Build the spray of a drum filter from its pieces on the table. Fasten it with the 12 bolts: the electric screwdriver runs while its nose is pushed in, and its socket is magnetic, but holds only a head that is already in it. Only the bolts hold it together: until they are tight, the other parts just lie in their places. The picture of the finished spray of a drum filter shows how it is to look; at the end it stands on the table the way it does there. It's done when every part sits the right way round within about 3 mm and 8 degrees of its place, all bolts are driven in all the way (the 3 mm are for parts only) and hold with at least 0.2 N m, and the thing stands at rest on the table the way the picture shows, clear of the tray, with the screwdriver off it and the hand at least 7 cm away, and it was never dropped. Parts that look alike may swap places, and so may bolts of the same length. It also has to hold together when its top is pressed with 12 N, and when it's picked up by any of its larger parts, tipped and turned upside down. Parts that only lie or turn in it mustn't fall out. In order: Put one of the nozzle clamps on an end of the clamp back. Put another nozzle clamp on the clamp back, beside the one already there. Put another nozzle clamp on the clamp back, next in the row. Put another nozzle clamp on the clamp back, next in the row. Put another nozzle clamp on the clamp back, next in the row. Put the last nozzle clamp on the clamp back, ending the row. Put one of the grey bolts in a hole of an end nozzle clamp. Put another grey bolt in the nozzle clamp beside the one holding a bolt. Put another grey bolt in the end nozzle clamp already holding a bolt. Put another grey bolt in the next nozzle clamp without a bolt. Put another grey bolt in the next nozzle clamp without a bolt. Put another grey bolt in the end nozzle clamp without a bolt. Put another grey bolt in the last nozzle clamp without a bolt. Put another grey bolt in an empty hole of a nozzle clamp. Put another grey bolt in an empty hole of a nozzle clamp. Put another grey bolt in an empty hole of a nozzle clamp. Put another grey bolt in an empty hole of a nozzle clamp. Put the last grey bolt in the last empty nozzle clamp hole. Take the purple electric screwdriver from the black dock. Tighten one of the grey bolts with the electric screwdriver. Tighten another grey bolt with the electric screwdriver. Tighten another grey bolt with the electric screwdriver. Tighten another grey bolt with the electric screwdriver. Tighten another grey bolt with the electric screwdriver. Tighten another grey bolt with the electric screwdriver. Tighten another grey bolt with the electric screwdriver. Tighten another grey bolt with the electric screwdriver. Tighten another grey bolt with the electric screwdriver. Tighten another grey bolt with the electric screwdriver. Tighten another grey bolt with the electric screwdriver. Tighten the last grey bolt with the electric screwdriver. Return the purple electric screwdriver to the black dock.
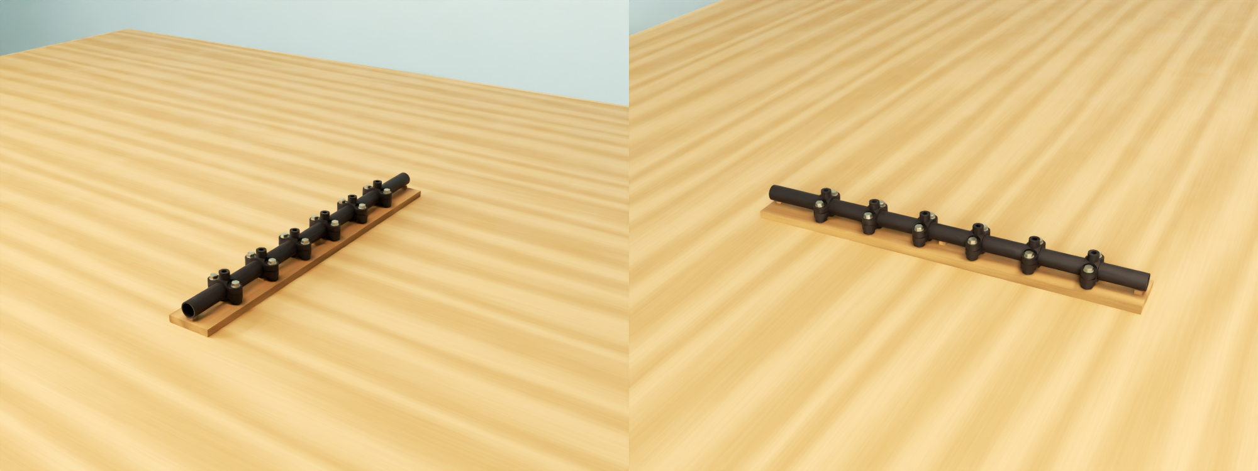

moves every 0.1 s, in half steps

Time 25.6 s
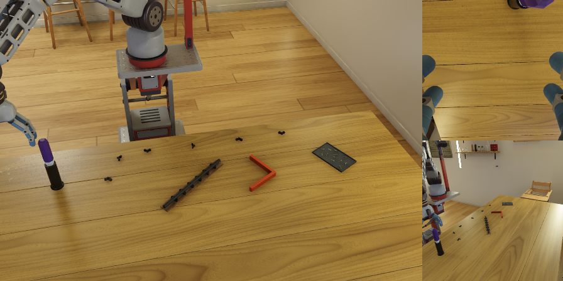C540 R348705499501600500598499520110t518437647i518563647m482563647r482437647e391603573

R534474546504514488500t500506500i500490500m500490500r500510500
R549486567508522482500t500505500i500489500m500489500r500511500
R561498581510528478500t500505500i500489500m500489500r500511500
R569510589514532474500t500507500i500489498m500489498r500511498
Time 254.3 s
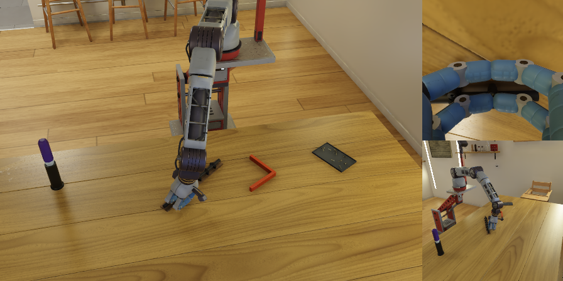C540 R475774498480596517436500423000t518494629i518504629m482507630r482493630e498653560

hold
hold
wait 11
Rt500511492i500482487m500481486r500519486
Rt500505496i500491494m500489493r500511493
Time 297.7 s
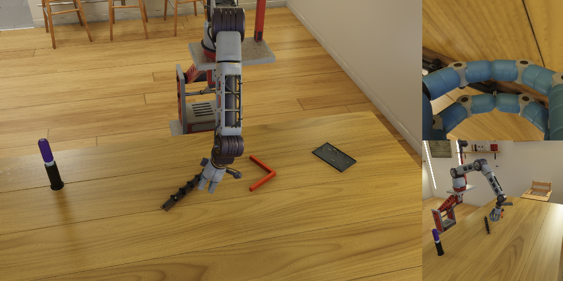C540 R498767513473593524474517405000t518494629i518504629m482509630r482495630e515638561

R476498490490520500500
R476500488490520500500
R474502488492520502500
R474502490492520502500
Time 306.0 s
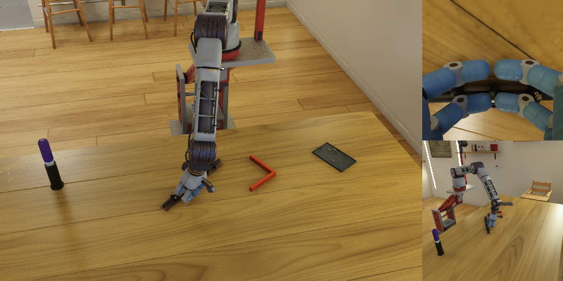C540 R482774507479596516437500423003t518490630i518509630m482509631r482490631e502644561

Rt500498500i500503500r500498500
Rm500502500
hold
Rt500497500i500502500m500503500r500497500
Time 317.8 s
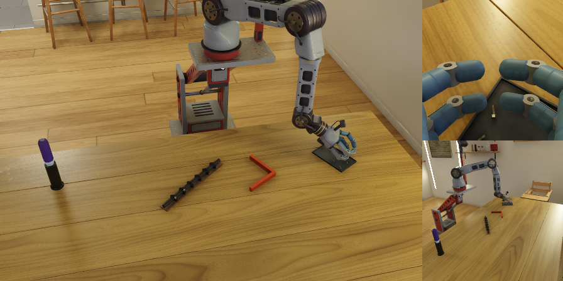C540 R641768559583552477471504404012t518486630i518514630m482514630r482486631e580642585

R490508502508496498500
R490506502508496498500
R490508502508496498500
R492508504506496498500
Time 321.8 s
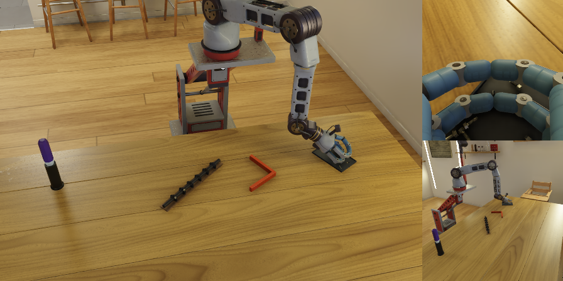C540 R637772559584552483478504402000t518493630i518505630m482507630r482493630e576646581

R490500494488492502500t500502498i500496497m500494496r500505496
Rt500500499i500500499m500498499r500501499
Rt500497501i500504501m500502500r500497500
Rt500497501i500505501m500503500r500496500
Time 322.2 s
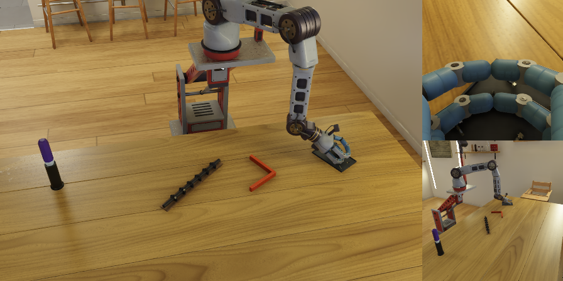C540 R637772558584551484481500402000t518491630i518507630m482508630r482492630e575646580

Rm500504501
Rt500500501i500502500m500501500r500499500
Rt500497500i500504500m500503500r500497500
Rt500496500i500504500m500504500r500496500
hold
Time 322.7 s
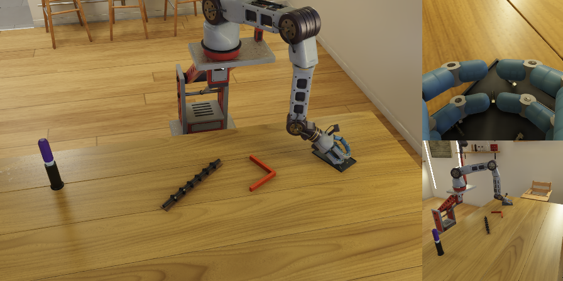C540 R637772558584551484481500402008t518488631i518512631m482512630r482488630e575646580

hold
hold
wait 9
R502502500
hold
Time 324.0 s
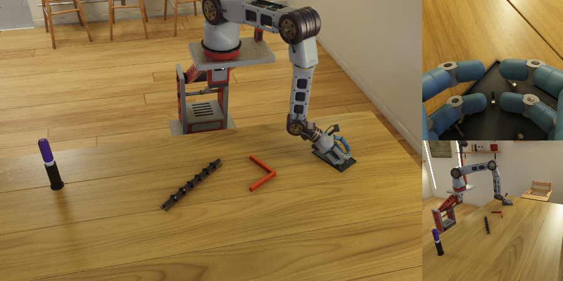C540 R637772558584551484481500402011t518486630i518514631m482514631r482486630e575647580

R500504500
R500504500
R500504498
R500500500
Rr500500501
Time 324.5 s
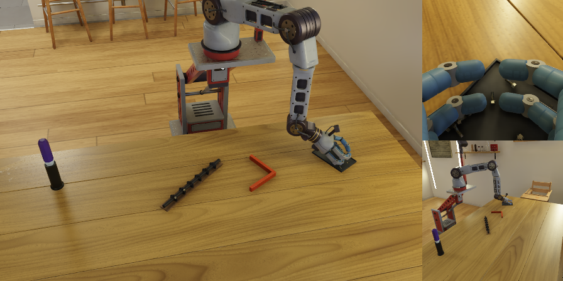C540 R637773558584551484481500402011t518486630i518514631m482514630r482486630e575647580

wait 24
Rr500500499
hold
hold
Rr500500501
Rr500500501
hold
hold
hold
hold
hold
hold
hold
hold
hold
hold
hold
hold
hold
R500494500
R502488500
R506478498
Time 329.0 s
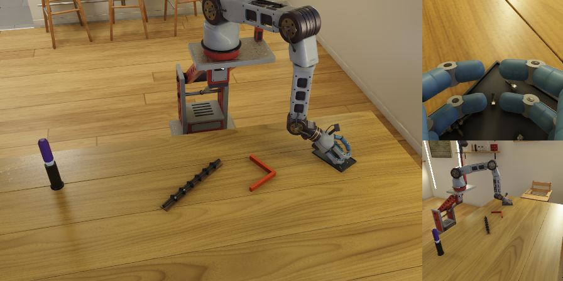C540 R637771558584551484481500402012t518486630i518514631m482514631r482486631e575646580

R510474498
R512474498
R512482498
R510490498
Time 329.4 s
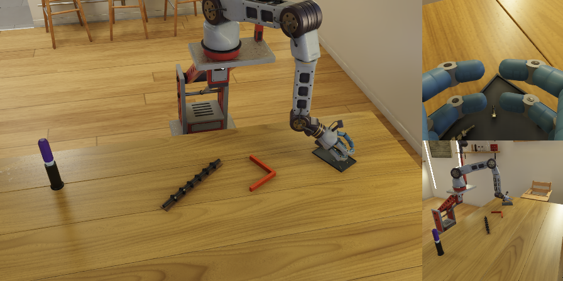C540 R639767558584551483481500402012t518486630i518514631m482514631r482486631e576642582

R506496498
hold
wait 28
R498504500
R496508500
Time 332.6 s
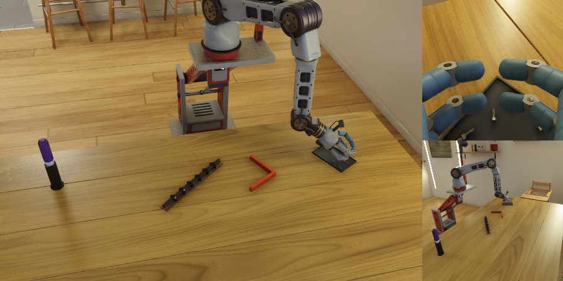C540 R640767558584551484481500402012t518486630i518514631m482514631r482486631e576641582

R494510500
R494510500
R492510502
R492510502
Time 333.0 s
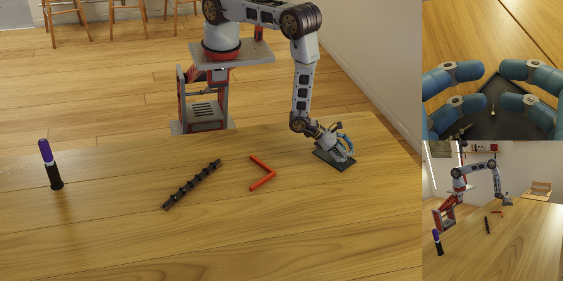C540 R638769558584551484481500402012t518486630i518514631m482514631r482486631e576643581

R492508502500500502500
R492508500
R494510502
R498512502
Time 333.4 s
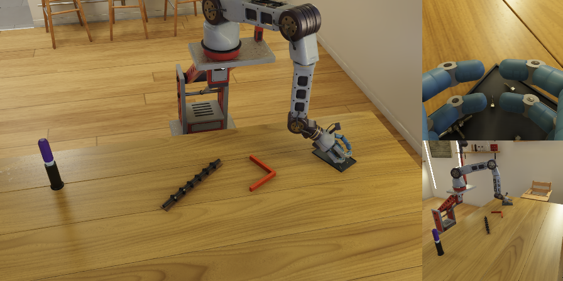C540 R637770558584552484481500402012t518486630i518514631m482514631r482486631e575644580

R500510500
R500506500
R500504500
R500504500
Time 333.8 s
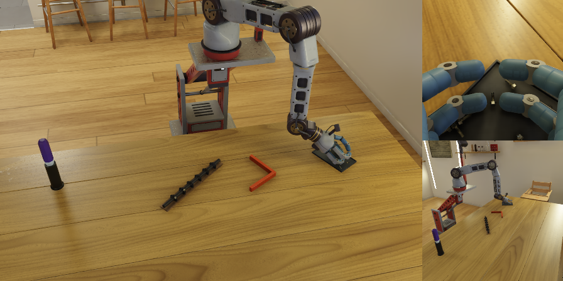C540 R637772558584552484481500402012t518486630i518514631m482514631r482486631e575646580

R500504498
R500504500
R500504500
R500504500
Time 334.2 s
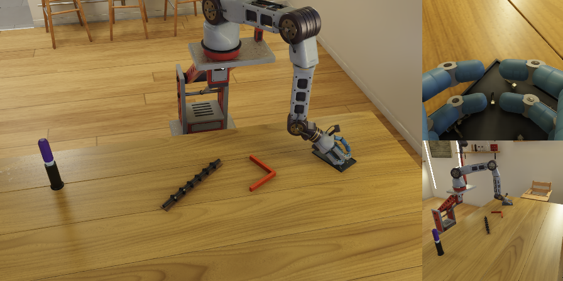C540 R637773558584552484481500402012t518486630i518514631m482514630r482486631e575647580

R498506500
R500500500
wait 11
R500502500
Rt500503500i500497500m500498500r500502500
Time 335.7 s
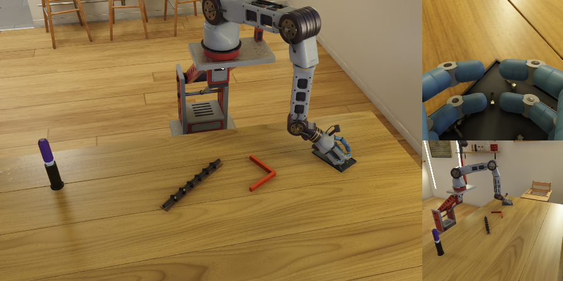C540 R637773558584552484481500402012t518486631i518514631m482514631r482486631e575647580

R500504500t500505500i500495500m500495500r500505500
Rt500505500i500495500
Rt500504500i500495500m500495500r500505500
Rt500504500i500495500m500495500r500505500
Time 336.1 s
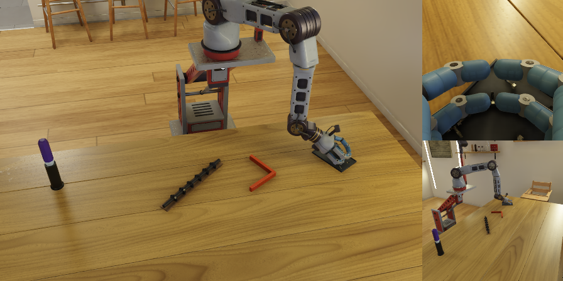C540 R637773558584552484481500402001t518491630i518509631m482510631r482490630e575647580

Ri500495500m500499500r500502500
Rt500504500i500497500m500501500r500499500
Rt500500498i500497497m500497498r500503498
Rt500502497i500495496m500494497r500505497
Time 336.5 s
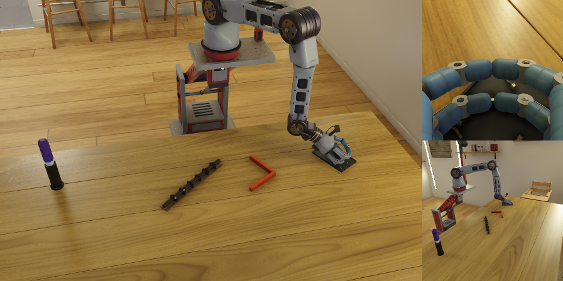C540 R637773558584552484481500402000t518493631i518506631m482509630r482491630e575647580

hold
Rt500503498i500494497m500494497r500507497
Rt500503499i500495498m500495498r500506498
hold
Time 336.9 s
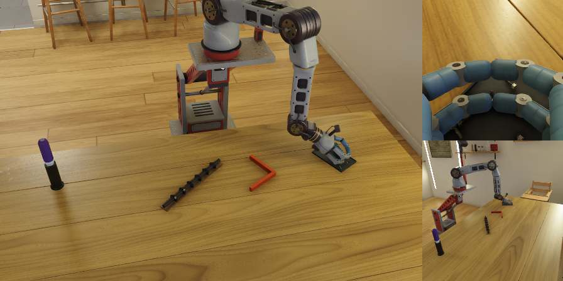C540 R637773558584552484481500402000t518493630i518505630m482507630r482492630e575647580

R498500500
hold
R500498500
hold
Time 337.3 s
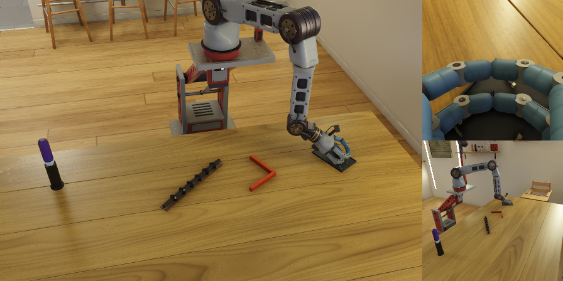C540 R637773558584552484481500402000t518493630i518505630m482507630r482493630e575646580

R500496500
Rt500503498i500495497m500495497r500505497
Rt500504498i500494496m500494496r500506496
Ri500493496m500493496r500507496
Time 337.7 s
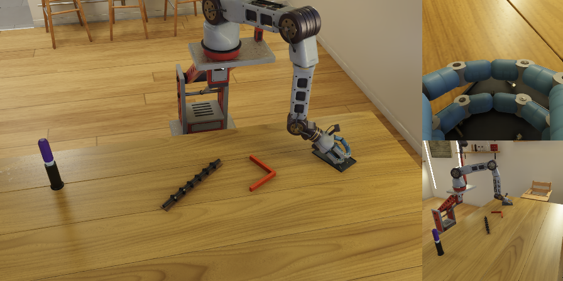C540 R637772558584552484481500402000t518493630i518505630m482507630r482493630e575646580

Rt500504497i500492495
Rt500504497
hold
Rr500508496
hold
hold
Rm500492495
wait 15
R500498500t500506497i500490494m500490494r500510494
R498494500t500510494i500485490m500485490r500515490
R492488500498498500500t500510493i500484488m500483488r500517488
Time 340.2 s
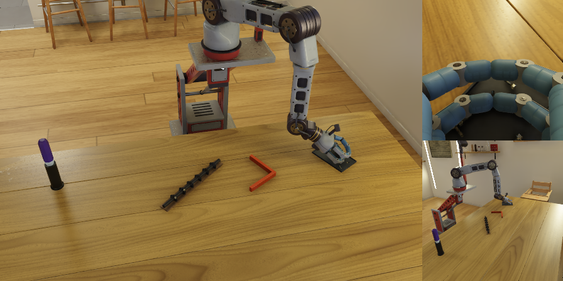C540 R637772558584552484481500402000t518494630i518505630m482507630r482493630e575646580

R478484496494494504500t500510493
R460480489490490506500i500483488
R440480481486484510500
R424482475482480512500
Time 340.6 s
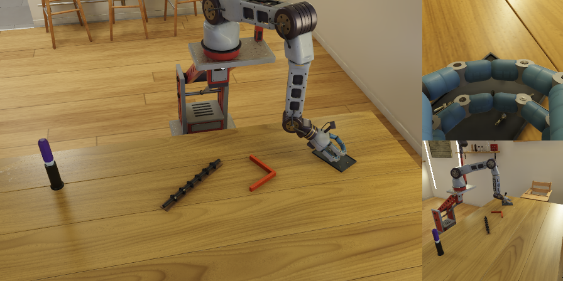C540 R629768556583554485487493401000t518494630i518505630m482507630r482493630e569641577

R412484472478476512500
R406488472478476512500
R404492472476476512500
R404494474476474512500
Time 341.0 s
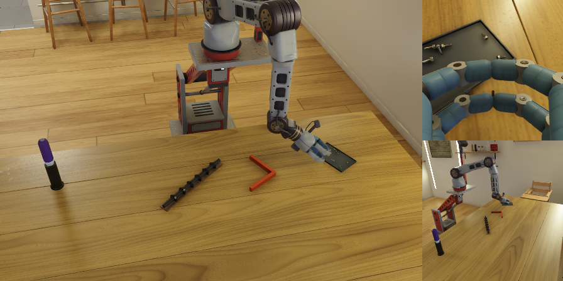C540 R611766551580559489505476403000t518494630i518505630m482507630r482493630e555635571

R402494474474474512500
R400492474474474512500
R400494474474472512500
R400494472474472512500
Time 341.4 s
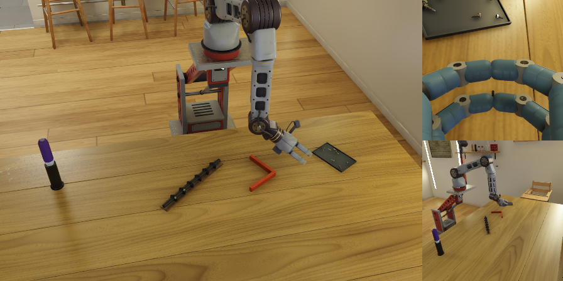C540 R591764546577563493524460412000t518494630i518505630m482507630r482493630e538631567

R401496470472472511500
R403498470472472511500
R403500470470470511500
R402500472470470513500
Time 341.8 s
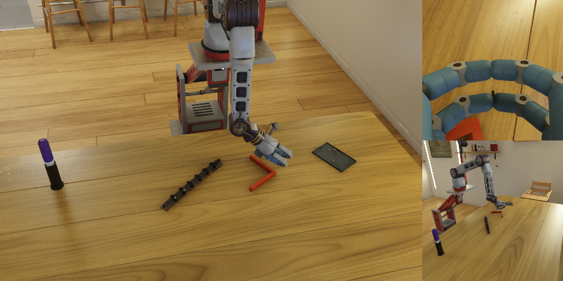C540 R571764540573568494544446428000t518494630i518505630m482507630r482493630e523629565

R400500472470470513500
R400502472470468513500
R399502470470468515500
R401500470470468515500
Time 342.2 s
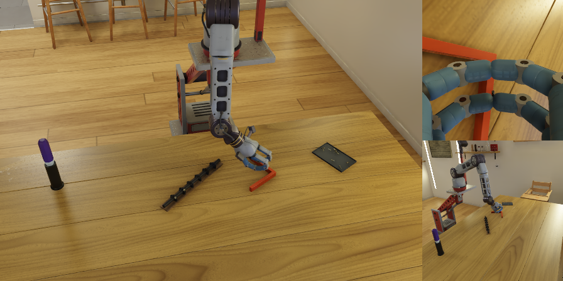C540 R550765535568573494563438453000t518494630i518505630m482507630r482493630e509628565

R400500472470466517500
R402504474470466517500
R402504474470466517500
R402502474472466517500
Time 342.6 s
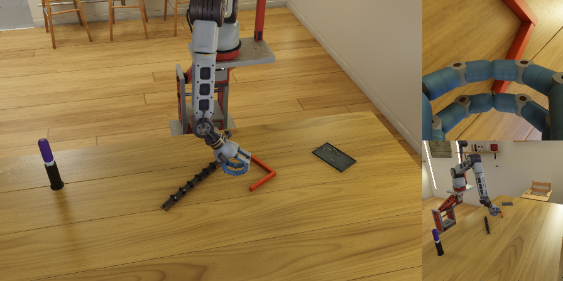C540 R530765529560579493578440482000t518494630i518505630m482507630r482493630e497627566

R402502474474464520500
R404502472474464522500
R407504468474464522500
R407502466474464522500
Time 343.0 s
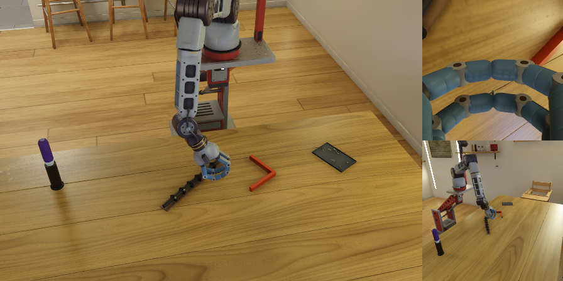C540 R510766524551586491586450514000t518494630i518505630m482507630r482493630e488627568

R407502466476464522500
R407498468478464524500
R409498470478464524500
R410498472480462524500
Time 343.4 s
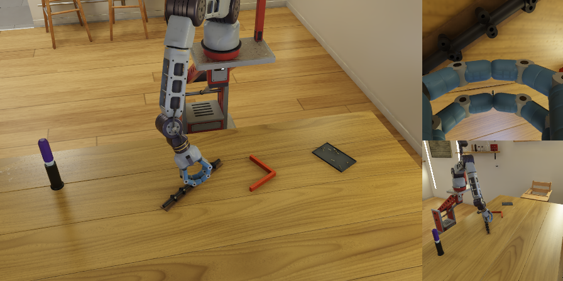C540 R491766517540591488585468543000t518494630i518505630m482507630r482493630e481627570

R414504472480462524500
R415506470482462526500
R418508472484464526500
R424508475486468524500
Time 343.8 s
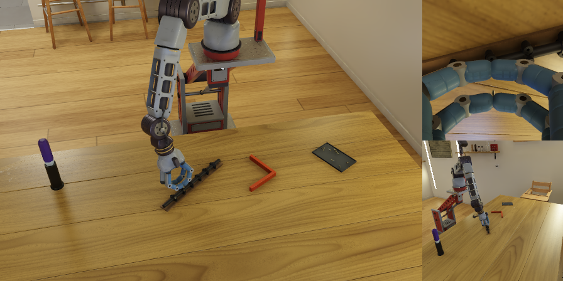C540 R473767511528595485574489567000t518494630i518505630m482507630r482493630e476630571

R440512479488476518500
R458516483492482512500
R476514490496490508500
R488510496
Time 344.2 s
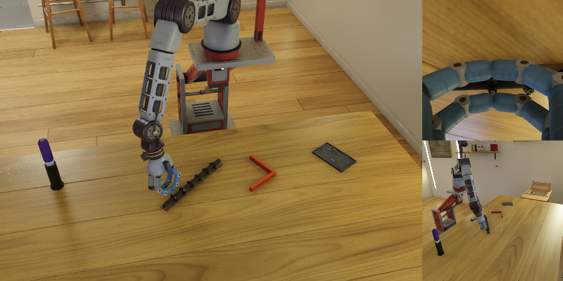C540 R464770508521596483564500577000t518494630i518505630m482507630r482493630e473634571

hold
hold
R502500500
hold
hold
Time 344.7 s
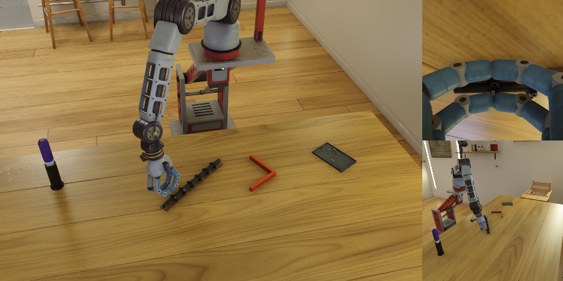C540 R463770508520596483564500577000t518494630i518505630m482507630r482493630e473634571

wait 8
Rt500512491i500481486m500481486r500519486
R500504502t500514490i500478483m500478483r500522483
R502508504t500514489i500478482m500477482r500522482
R502510504
R502508502
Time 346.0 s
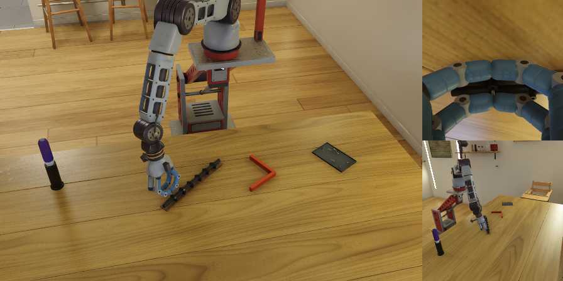C540 R464772508520596483564500577000t518494630i518505630m482507630r482493630e473635570

hold
R500502498
R500502498
hold
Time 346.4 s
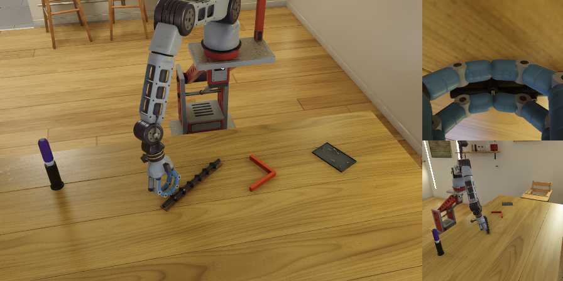C540 R464772508520596483564500577000t518494630i518505630m482507630r482493630e473636570

R502502500500498500500
R500502500500496500500
R500502500500498500500
R500500500500506500500
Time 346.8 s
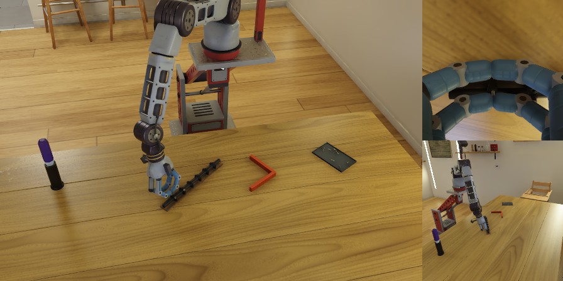C540 R464773508521596483563500578000t518494630i518505630m482507630r482493630e473636570

R500500500500504500500
R500500500500496500500
R500502500
R502502500500504500500
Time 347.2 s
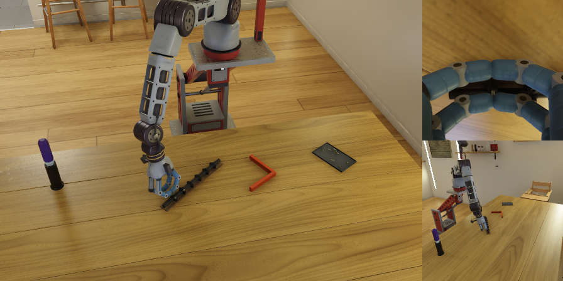C540 R464773508521596483563500578000t518494630i518505630m482507630r482493630e473636570

hold
R500500500500498500500
R498500500500498500500
hold
